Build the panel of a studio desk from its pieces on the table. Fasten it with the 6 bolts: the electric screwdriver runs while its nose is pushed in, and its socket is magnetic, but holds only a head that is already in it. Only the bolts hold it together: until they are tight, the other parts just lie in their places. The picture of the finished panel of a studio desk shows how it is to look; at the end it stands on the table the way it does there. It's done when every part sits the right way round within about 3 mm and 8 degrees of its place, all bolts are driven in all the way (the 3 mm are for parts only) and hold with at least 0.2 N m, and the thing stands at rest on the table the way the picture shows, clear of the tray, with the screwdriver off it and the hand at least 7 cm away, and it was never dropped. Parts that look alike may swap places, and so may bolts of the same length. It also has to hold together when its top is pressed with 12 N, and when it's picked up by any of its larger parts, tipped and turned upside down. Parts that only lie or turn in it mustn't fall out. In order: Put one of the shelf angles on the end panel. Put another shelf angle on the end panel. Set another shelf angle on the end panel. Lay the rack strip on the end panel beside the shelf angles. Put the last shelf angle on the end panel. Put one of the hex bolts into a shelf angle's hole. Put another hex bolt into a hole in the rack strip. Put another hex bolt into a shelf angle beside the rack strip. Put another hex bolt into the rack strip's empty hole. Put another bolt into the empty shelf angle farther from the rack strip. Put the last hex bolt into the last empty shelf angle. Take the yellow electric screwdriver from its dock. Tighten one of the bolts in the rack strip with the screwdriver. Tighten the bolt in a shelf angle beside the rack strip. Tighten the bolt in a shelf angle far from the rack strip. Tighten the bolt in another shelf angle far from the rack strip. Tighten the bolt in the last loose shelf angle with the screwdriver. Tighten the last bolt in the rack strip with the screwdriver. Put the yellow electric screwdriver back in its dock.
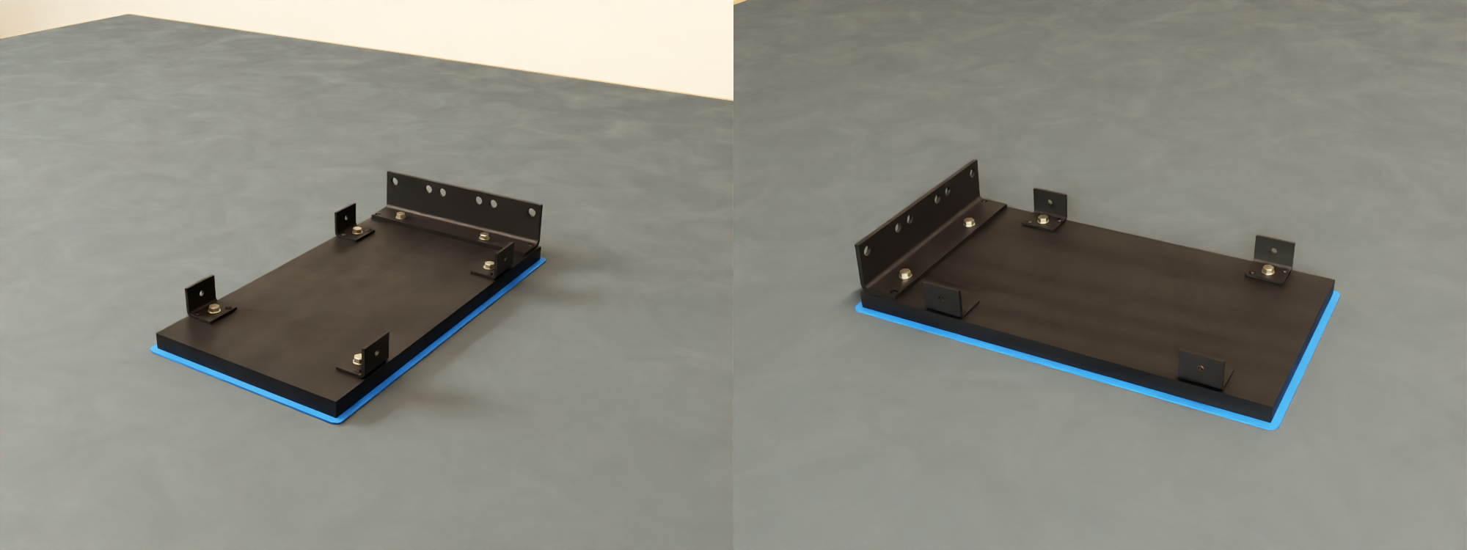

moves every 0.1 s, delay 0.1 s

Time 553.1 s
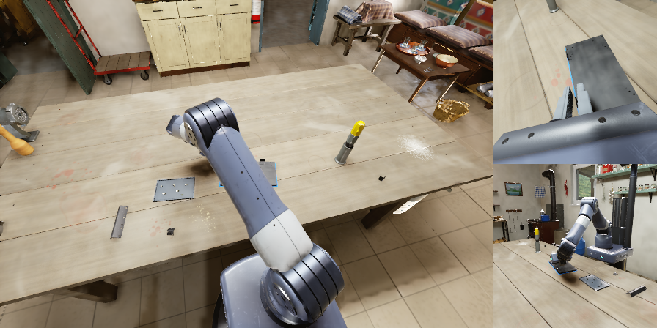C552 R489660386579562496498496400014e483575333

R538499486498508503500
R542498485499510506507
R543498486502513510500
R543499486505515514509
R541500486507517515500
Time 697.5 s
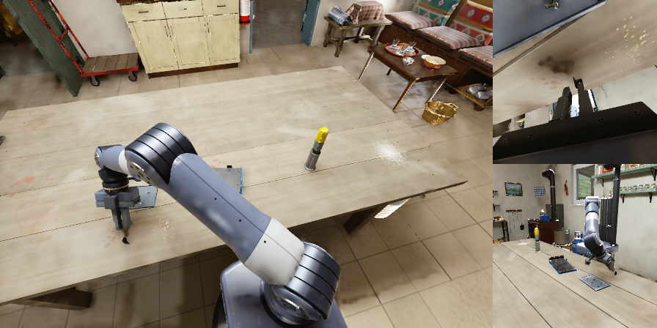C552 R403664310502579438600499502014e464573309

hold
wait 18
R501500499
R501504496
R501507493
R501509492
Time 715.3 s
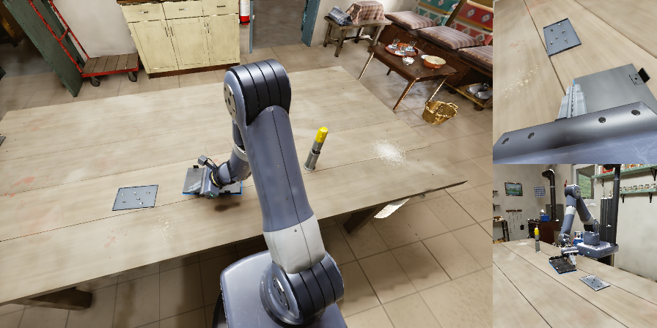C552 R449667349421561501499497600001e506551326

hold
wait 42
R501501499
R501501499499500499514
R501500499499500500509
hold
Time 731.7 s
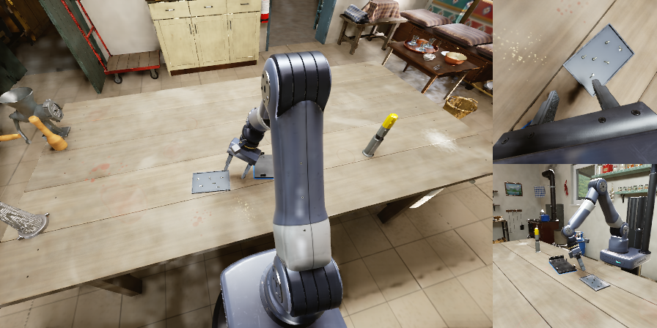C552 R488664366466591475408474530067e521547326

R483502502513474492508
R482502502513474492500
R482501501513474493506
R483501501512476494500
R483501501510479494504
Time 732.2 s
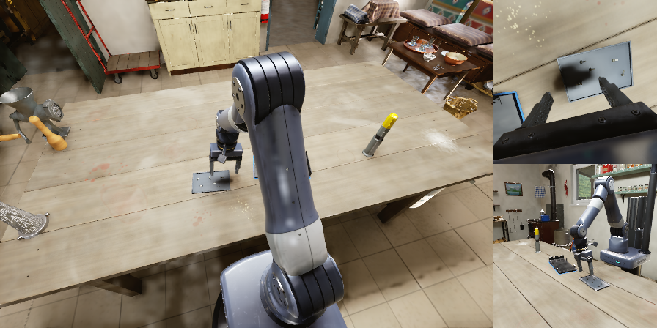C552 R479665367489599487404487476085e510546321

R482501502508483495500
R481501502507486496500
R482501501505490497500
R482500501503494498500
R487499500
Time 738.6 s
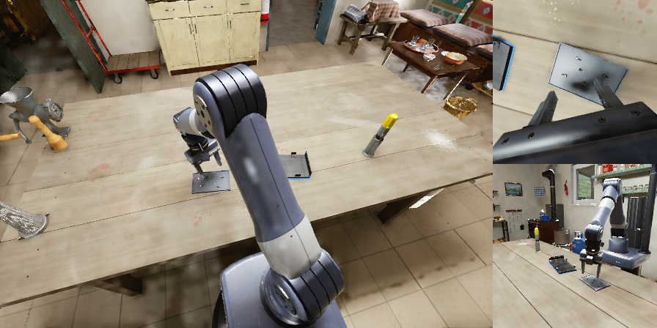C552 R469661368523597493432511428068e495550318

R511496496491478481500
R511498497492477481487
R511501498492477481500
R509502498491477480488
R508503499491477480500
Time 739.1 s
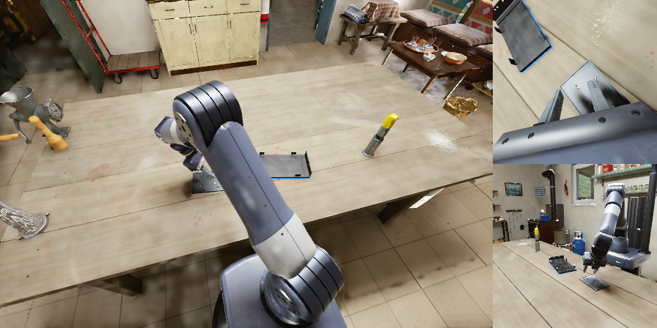C552 R474660366559581496474514404041e485558320

R506503500492479482490
R505504501493480483500
R504505502494483486495
R503507502495487490500
R502510501497491493500
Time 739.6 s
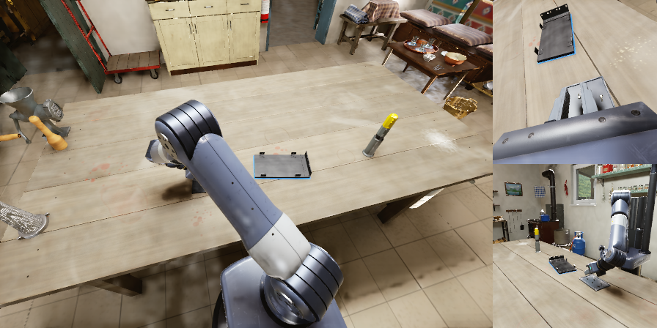C552 R477663367580559512514502401022e475567320

R502514500
R501512499
R501506499
hold
hold
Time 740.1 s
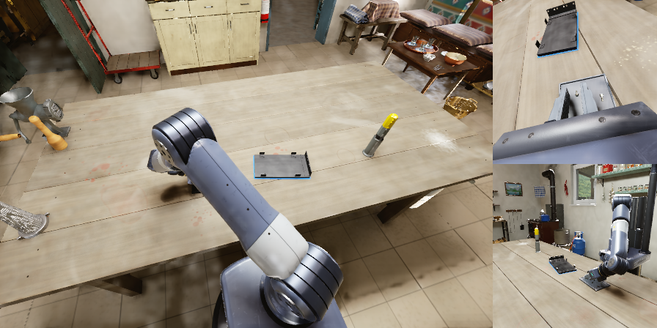C552 R477668367581556516519500402022e472572321

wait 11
R501500500500500500492
R501502500
R502504499
R502504499
R502504500
R501503500
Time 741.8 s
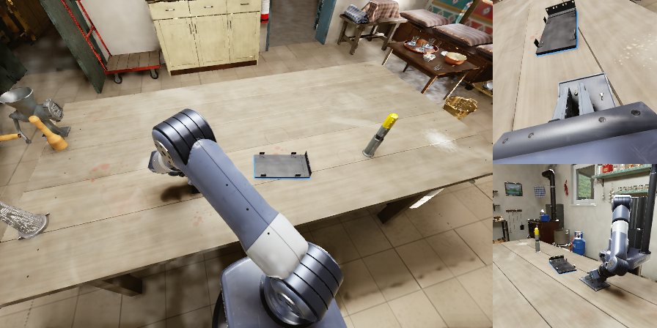C552 R477670367581556516519500402014e471573321

hold
hold
hold
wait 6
R501500500500500500486
hold
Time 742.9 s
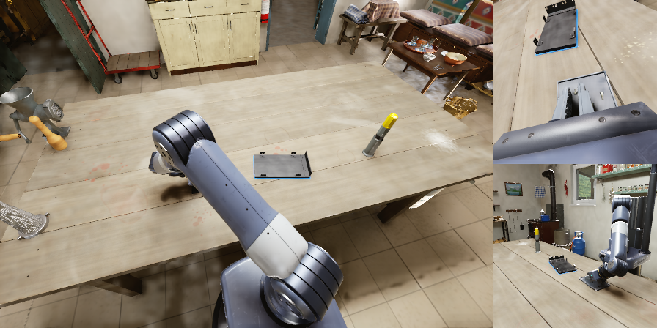C552 R477671367581556516519500402014e471574321

hold
hold
hold
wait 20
R502497499
R502489500
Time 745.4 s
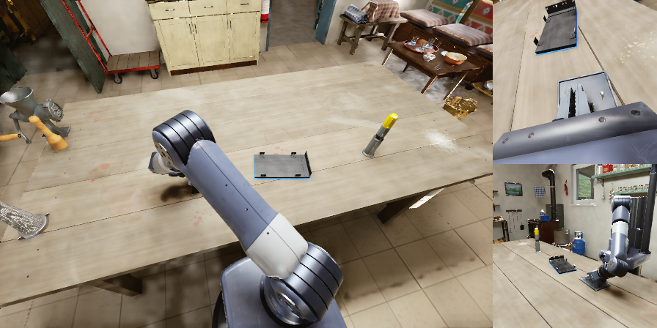C552 R477671367582556516519500402006e471574321

R504481501501502502500
R508477503503505504500
R511476505505509506500
R513479506508513510500
R514485506510516513500
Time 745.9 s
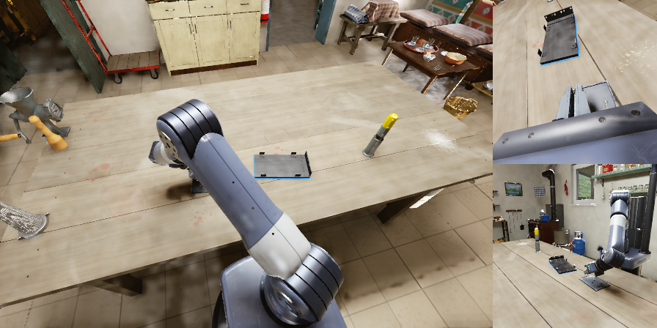C552 R480661369579560512511505401006e477566320

R516490507512519515500
R519493508514521516500
R520494509515522517500
R520496510515523518500
R520499510515523518500
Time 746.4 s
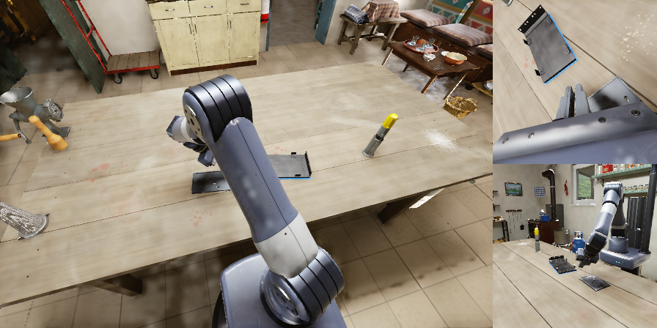C552 R489656373562579503471526408006e491554321

R520501510514522518500
R519501511514522518500
R519500512515522517500
R519500513515522517500
R520500513515522518500
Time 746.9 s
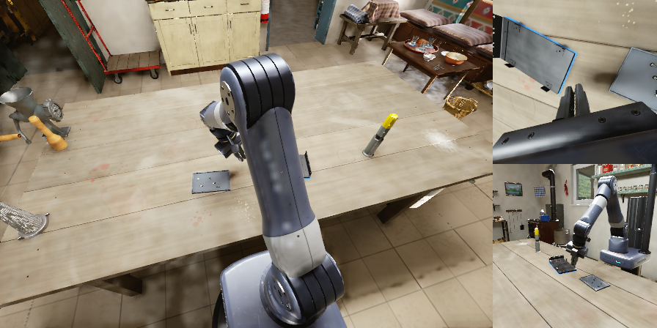C552 R499657380534594506427530439006e507545319

R521500514515522518500
R520500514514521517500
R518501514512519515500
R518503513511517513500
R518505512510514511500
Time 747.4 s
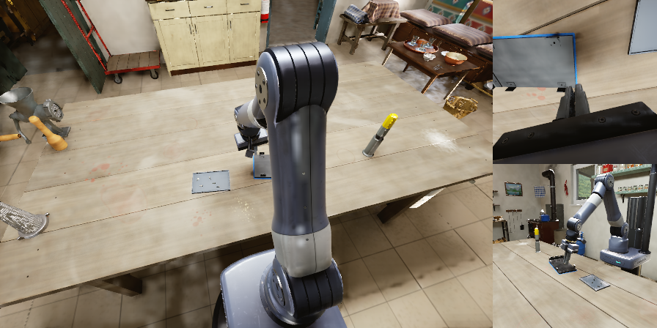C552 R509657388508597523403513480005e519540316

R518508511507511508500
R515514509504507505500
R511519507503504503500
R506519502
R502514499
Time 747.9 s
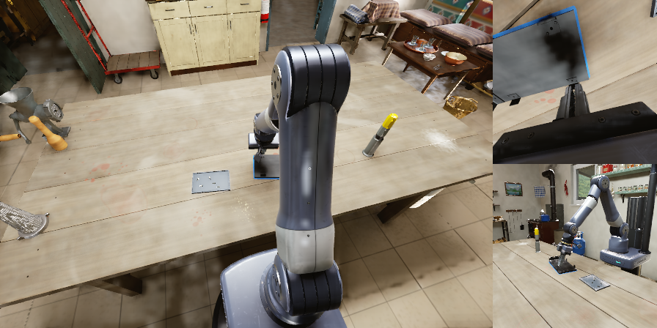C552 R517664394500594534400500499005e524543321

R501507499
hold
hold
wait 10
R500499499
R500491498
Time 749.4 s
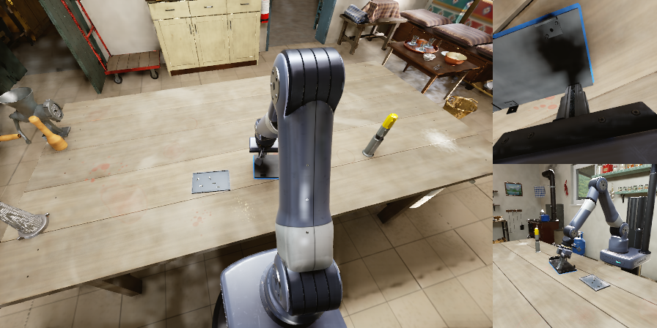C552 R518668394500594534400500499005e524545323

R499483497500499500500
R492480494498497498500
R484481490496494495500
R481487488494490492500
R481494487491486489500
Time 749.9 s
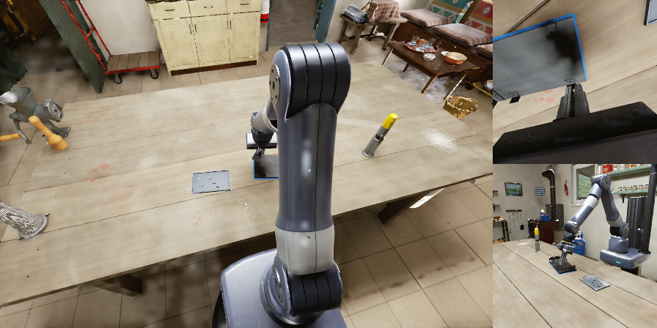C552 R515661392501595532400502496005e523541318

R481497487488482487500
R480497487486480484500
R481497487486478483500
R482497486486477483500
R484499487486478483500
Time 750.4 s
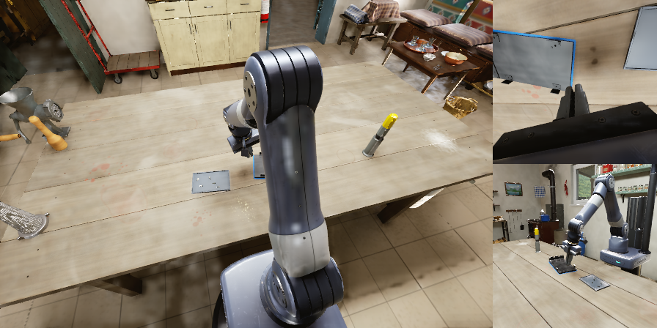C552 R503658384520597513413524458005e513543318

R484501488485478482500
R484500488485478482500
R483499487486478482500
R483498486486477482500
R483499486485477482500
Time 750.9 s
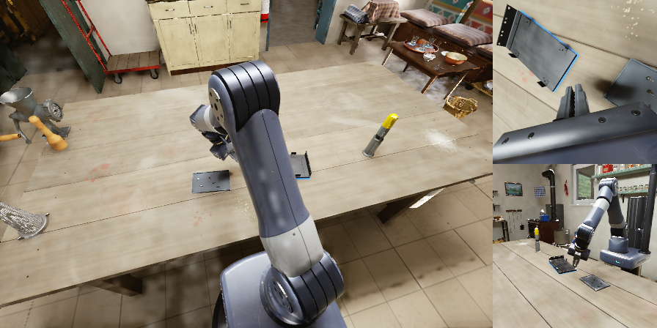C552 R494658377549587503449531420005e499550321

R484500487485477482500
R483501489486478483500
R483502490487479484500
R484504490488481485500
R485509492490484488500
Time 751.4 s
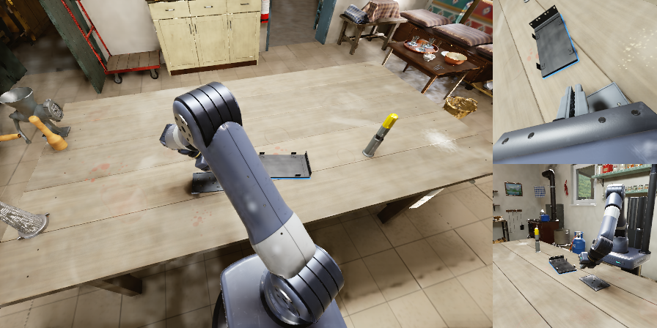C552 R484658371573568508497515401005e484560321

R487513494492488491500
R491517495494492493500
R494520495497495496500
R497519497499497499500
R499516498500499500515
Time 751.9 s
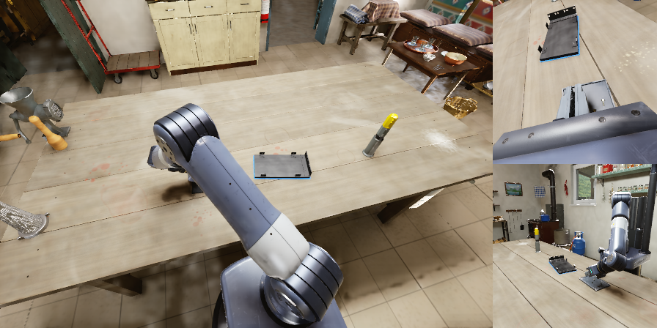C552 R478666367581556516519500402005e473570320

R500510499500500500509
hold
hold
hold
R501495500
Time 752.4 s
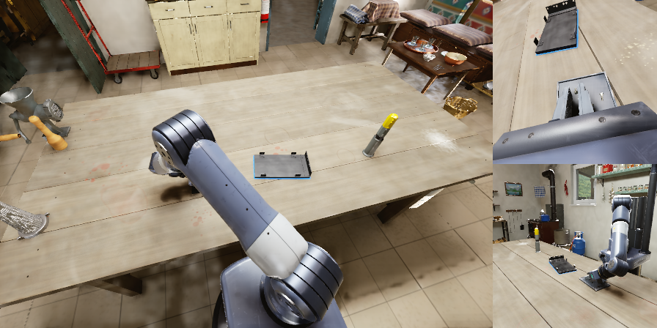C552 R477671367581556516520500402014e471574321

R501489500500500500517
R501485500
R500484500500500500528
R500485500
R501487499500500500522
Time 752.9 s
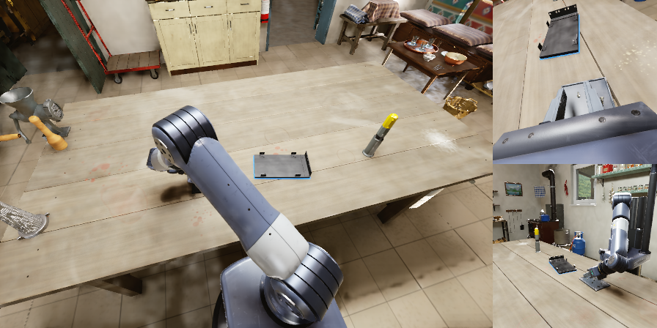C552 R477666367581556516520500402033e473570320

R501491499
R501494499
hold
hold
R501499500
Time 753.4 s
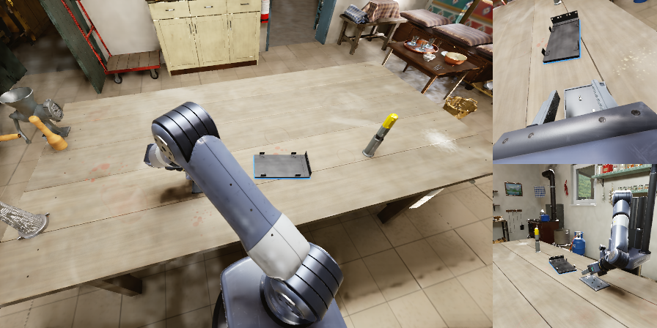C552 R477661367581556516520500402060e474568319

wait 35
R501499499500500501462
R502504499
R503511499500499500500
R503515499
R503516499500499500500
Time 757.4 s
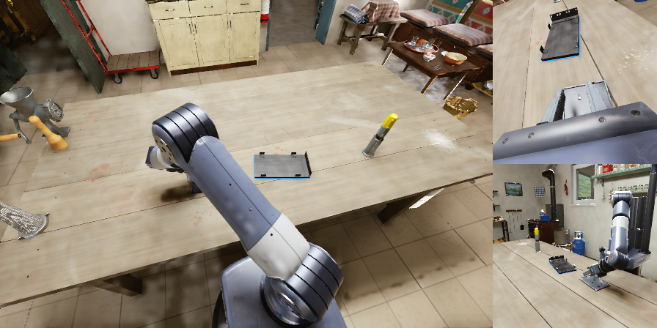C552 R477664367581556517521499402034e474569319

R502512500
hold
hold
R501499499
hold
hold
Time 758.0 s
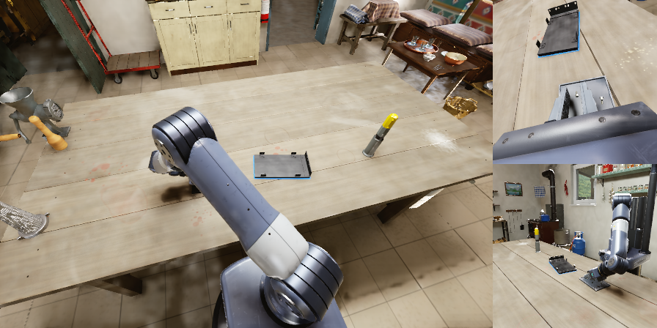C552 R478668367581556517521500402022e472572320

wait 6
R501499500500500500492
R501501500500499501500
R501503500501498501500
R501504500501498500500
R501504500
R501503500
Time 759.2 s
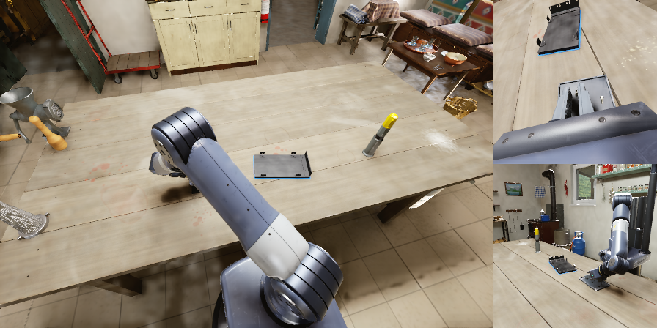C552 R478669367580556519523500403014e472572320

R500502500
hold
hold
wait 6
R501500500500500501486
hold
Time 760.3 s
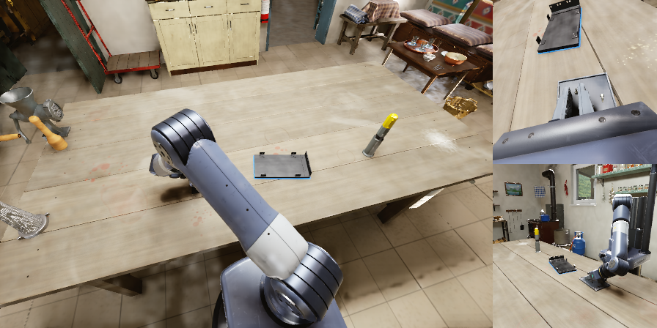C552 R477671367580556520523500403014e471573320

hold
R501500499500500500500
hold
hold
R502500500
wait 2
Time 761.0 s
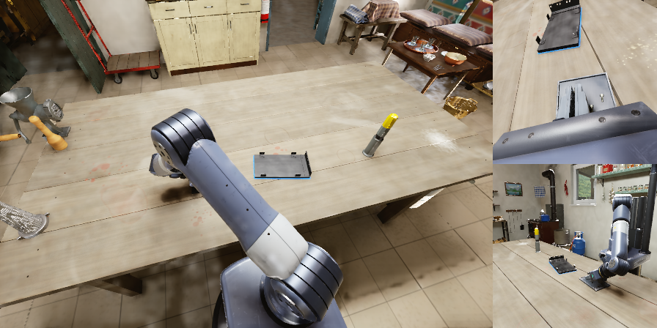C552 R477671367580556519523500403005e471573320

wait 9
R501498500
R502490499
R504481499501501501500
R508476502503505504500
R511477504505509507500
R513480506508513510500
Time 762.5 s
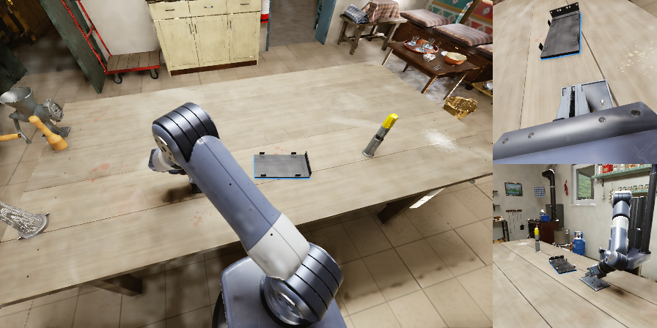C552 R479664368579558518521503402005e475567319

R515485506510516512500
R518490508512519515500
R520493510513522517500
R520496510514523518500
R519498511514523519500
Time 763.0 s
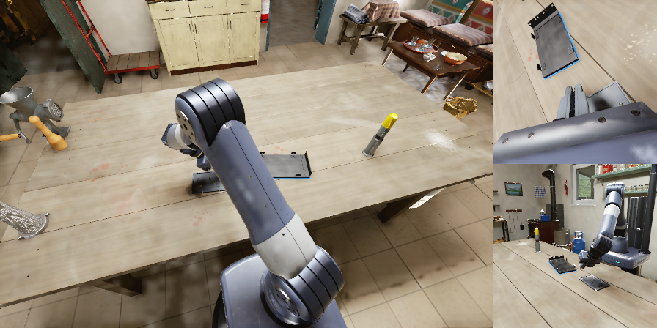C552 R487657372567574507485523404005e488556320

R518498511514523519500
R519498511514523518500
R519500511514523518500
R519501511514523518500
R519500512515523518500
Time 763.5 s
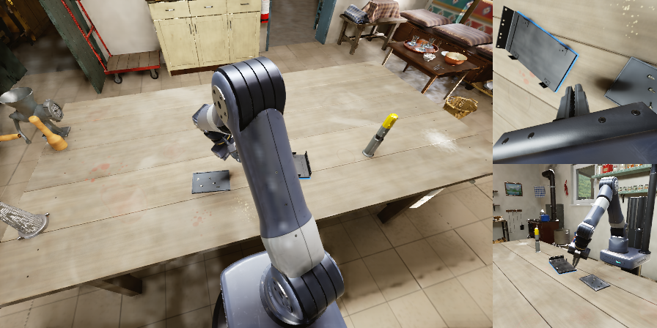C552 R497657378540591506437532429005e504547319

R519500512515522518500
R519500512514522518500
R519501513514522517500
R519501513513520515500
R519502513511518514500
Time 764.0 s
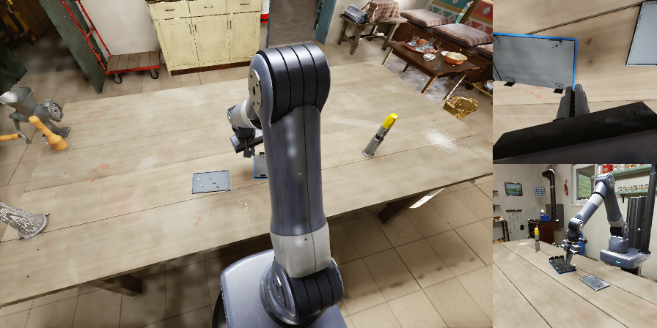C552 R507658385513597520406519471005e517541316

R519502512509514512500
R518506511507511509500
R515513509505507506500
R512520506503505504500
R506520503
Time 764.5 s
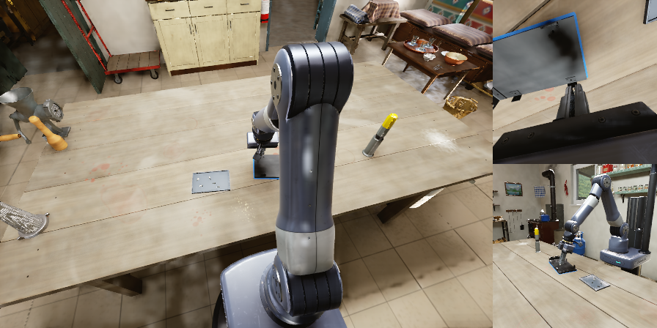C552 R516660392501595533400502496005e524541319

R501516500
R500508499
hold
hold
hold
hold
